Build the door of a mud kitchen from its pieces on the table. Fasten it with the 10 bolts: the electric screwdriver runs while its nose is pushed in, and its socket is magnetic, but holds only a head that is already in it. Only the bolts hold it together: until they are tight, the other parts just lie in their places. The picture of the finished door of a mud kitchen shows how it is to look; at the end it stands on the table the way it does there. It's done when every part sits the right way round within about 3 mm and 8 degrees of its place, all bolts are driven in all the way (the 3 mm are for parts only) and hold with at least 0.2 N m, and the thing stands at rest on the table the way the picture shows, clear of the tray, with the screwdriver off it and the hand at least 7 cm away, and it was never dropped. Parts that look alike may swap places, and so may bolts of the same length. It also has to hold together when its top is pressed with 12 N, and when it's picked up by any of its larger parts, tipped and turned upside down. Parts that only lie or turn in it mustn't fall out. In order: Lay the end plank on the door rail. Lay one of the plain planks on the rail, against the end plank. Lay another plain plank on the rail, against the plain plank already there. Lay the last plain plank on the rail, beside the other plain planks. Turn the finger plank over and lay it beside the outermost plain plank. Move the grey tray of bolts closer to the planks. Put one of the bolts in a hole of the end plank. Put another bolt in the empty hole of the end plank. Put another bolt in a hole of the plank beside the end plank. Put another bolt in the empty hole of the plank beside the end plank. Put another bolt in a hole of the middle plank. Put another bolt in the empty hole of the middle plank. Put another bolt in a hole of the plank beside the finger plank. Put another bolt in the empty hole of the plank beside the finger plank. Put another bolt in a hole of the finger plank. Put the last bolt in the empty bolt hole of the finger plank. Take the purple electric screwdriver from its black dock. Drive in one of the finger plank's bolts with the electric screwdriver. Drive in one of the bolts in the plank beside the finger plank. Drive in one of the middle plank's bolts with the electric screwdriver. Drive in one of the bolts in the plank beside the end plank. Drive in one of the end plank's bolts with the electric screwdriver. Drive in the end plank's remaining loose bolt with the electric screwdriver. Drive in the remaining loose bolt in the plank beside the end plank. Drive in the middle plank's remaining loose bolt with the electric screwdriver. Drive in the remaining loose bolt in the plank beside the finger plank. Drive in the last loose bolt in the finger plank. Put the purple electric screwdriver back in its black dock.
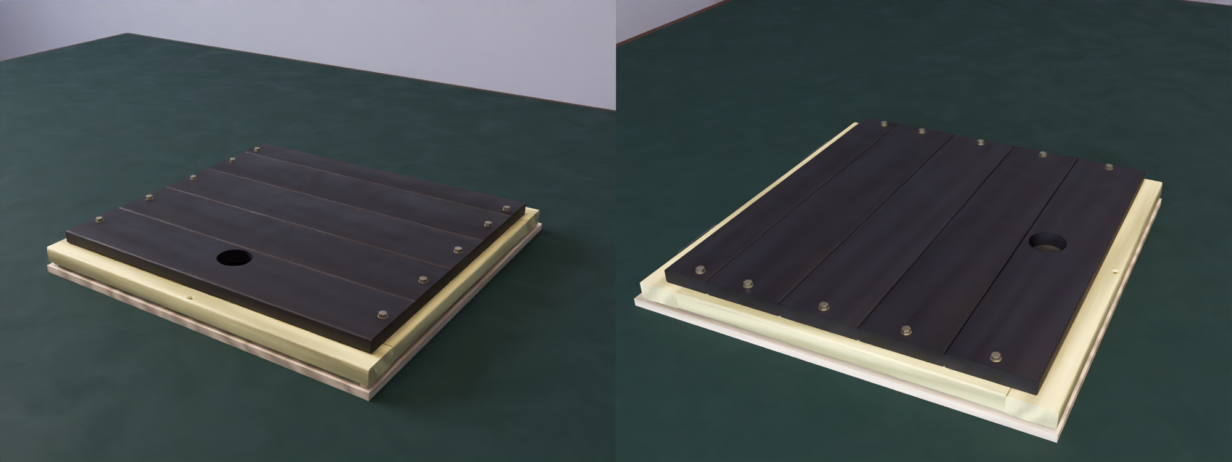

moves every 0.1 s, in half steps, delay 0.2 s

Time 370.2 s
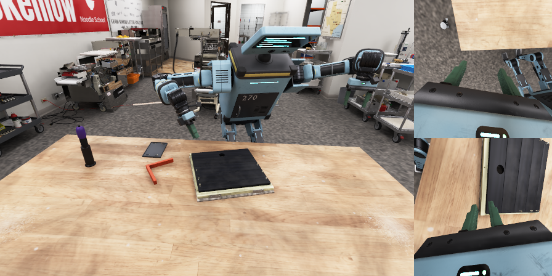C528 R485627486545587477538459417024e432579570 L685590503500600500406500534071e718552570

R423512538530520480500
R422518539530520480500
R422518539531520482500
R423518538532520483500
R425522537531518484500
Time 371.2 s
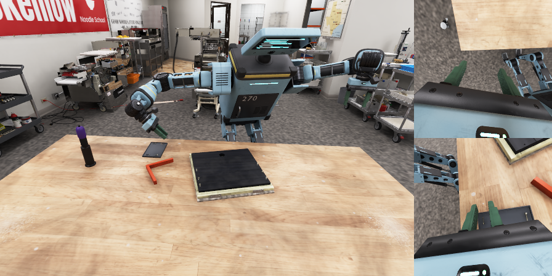C528 R444637506569573500495505400024e432579576 L685590503500600500406500534071e718552570

R491522504
R496516501502500499500
hold
R500502500
hold
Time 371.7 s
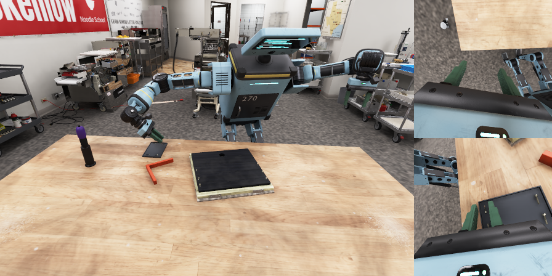C528 R439644508572570503491513401024e432580572 L685590503500600500406500534071e718552570

hold
hold
hold
hold
hold
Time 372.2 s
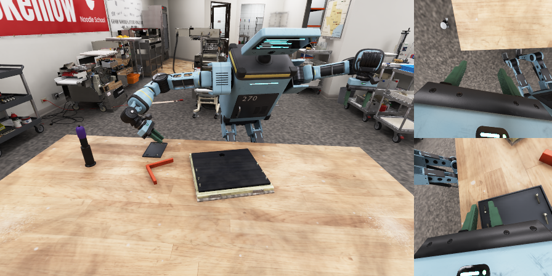C528 R439644508572570503492513401024e432580572 L685590503500600500406500534071e718552570

hold
hold
hold
hold
hold
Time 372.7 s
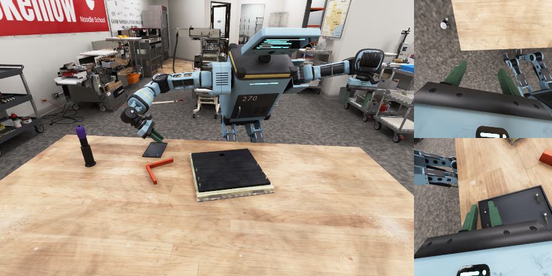C528 R439644508572570503492513401024e432580572 L685590503500600500406500534071e718552570

hold
hold
hold
hold
hold
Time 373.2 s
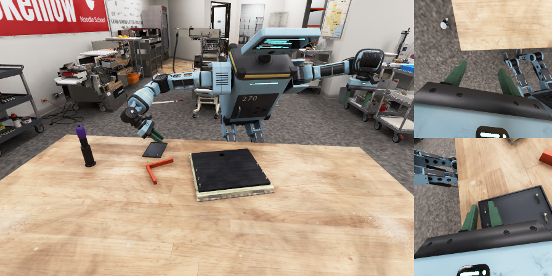C528 R439644508572570503492513401024e432580572 L685590503500600500406500534071e718552570

hold
hold
R500502500500500500486
R500506500500498500500
R499510498
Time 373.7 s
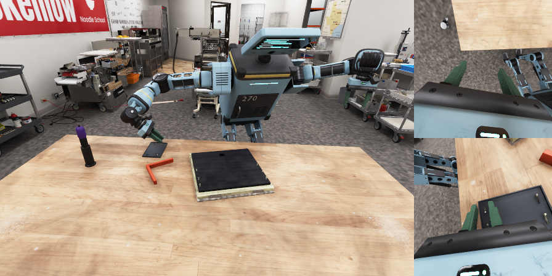C528 R439644508572570503492513401024e432580572 L685590503500600500406500534071e718552570

R497510500500498500500
R498508501500498500500
R500508500500498500500
R502510499
R502510499
